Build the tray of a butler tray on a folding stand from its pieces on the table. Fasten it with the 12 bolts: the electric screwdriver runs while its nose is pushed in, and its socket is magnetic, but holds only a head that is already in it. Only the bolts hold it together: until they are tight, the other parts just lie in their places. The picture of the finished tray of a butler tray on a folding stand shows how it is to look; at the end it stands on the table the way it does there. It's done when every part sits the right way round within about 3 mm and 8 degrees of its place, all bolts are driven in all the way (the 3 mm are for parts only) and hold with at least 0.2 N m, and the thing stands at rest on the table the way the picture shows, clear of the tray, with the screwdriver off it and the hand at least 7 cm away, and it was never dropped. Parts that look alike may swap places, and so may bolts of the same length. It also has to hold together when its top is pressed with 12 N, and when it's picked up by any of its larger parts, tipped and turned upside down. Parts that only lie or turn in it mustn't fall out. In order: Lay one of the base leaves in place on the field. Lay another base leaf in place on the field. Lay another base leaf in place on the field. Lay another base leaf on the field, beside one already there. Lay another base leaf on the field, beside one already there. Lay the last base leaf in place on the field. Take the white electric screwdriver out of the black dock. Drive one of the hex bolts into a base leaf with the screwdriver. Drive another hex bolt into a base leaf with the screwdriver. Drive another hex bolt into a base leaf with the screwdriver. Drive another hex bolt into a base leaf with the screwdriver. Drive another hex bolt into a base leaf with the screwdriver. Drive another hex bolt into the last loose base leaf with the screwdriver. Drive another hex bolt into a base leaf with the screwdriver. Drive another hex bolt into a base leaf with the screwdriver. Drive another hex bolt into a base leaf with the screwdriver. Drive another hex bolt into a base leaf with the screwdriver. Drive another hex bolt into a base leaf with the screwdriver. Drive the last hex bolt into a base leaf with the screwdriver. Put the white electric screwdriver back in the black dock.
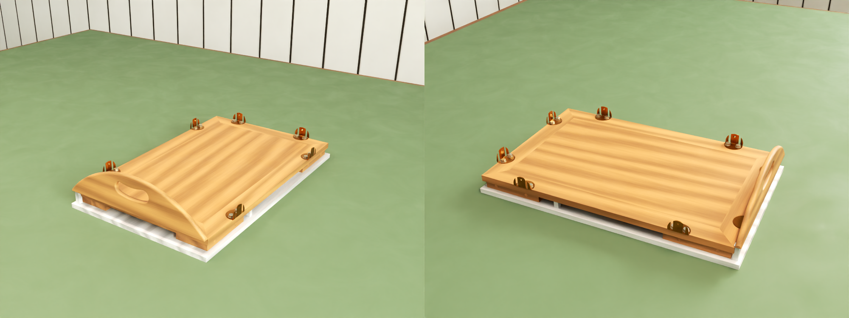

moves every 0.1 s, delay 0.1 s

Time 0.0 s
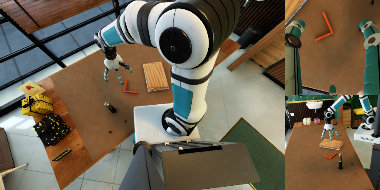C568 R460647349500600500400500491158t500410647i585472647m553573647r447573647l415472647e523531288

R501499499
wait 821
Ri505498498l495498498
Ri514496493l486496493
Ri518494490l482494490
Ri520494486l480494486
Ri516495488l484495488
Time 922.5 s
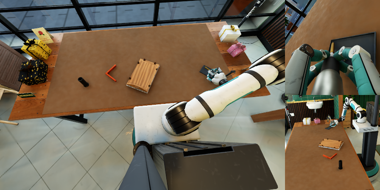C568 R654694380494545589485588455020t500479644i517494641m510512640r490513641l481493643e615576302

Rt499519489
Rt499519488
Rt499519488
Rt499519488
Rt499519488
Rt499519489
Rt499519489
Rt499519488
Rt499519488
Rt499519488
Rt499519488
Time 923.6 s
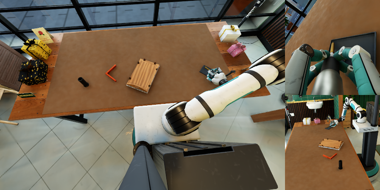C568 R654694380494545589485588455020t500479643i517494641m510512640r490513641l481493643e615575302

Rt499519488
Rt499519489
Rt499519489
Rt499519488
Rt499519488
Rt499519488
Rt499519488
Rt499519488
Rt499519488
Rt499519488
Rt499519489
Rt499519489
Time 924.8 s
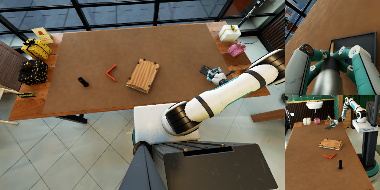C568 R654694380494545589485588455020t500479643i517494641m510512640r490513641l481493643e615575302

Rt499519489
Rt499519489
Rt499519489
Rt499519489
Rt499519489
Rt499519488l526505482
Rt499519488i477505484
Rt499519488
Rt499519489
Rt499519489
Rt499519489
Rt499519488
Rt499519488
Rt499519488
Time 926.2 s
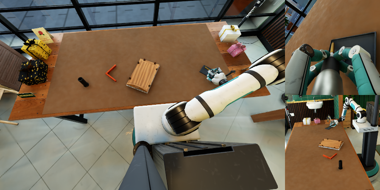C568 R654694380494545589485588455020t500479643i517494641m510512640r490513641l481493643e615575302

Rt499519489
R499490499501500499500t499519489
R497479499501499498500t499519488
R489469501500493494500t499519488l526504482
R479466504498485488500t499519488
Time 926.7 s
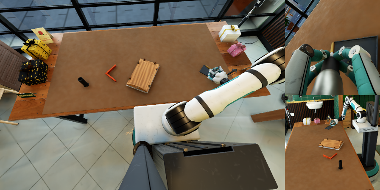C568 R652686380492544589491589455020t500479643i517494641m510512640r490513641l481493643e612570301

R473470507497478484500t499519488m488483486
R470477509497473483500t499519489
R467484511497471482500t499519489
R465488512497470482500t499519488m488483485
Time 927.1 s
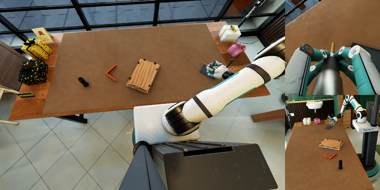C568 R638677384472553580531584455020t500479644i517494641m510512640r490513641l481493643e605561303

R464490513498470482500t499519488
R465490514499470483500t499519488
R464490517499470483500t499519488
R462491518499470483500t499519488
